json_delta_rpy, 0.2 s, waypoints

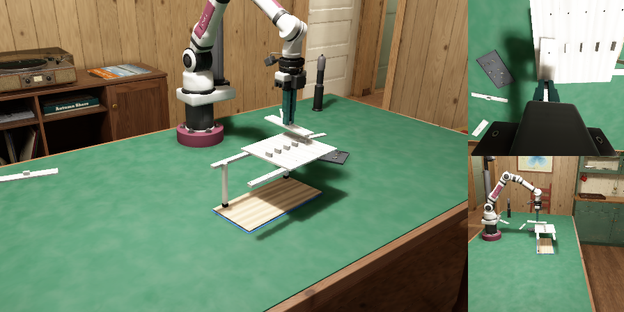R 407 52 181, -1 1 -100, -1 -100 -1, 7. Camera 1231 -710 570, -75 52 -41, 57 82 0

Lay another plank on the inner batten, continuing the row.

{"arm": {"position": {"x": 25.8, "y": -48.4, "z": -0.7}, "rotation": {"roll": -0.7, "pitch": -0.7, "yaw": 2.3}, "grip": 0.00}}
